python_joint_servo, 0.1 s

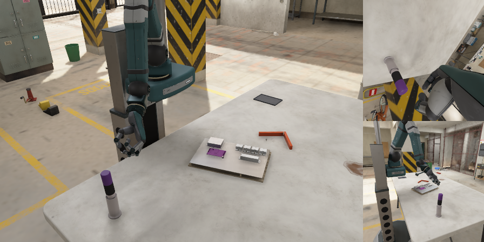R joints 57 25 141 -38 -106, 290 -427 247, -9 -93 -36, 83 12 -54, 4, tips 17 33 106, 18 61 108, 7 43 74. Torso joints 716. Base. Camera 1010 -934 815, -58 66 -48, 77 64 -4
arm.servo_j([1.001, 0.441, 2.454, -0.668, -1.843])
arm.gripper.move(0.004)
arm.move_thumb(0.017, 0.033, 0.106)
arm.move_index(0.018, 0.061, 0.108)
arm.move_middle(0.007, 0.043, 0.074)
torso.move(0.716)
base.move(0.000, 0.000, 0.000)

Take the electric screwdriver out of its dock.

arm.gripper.move(0.036)
arm.move_thumb(0.017, 0.004, 0.122)
arm.move_index(0.015, 0.094, 0.117)
arm.move_middle(0.005, 0.058, 0.100)
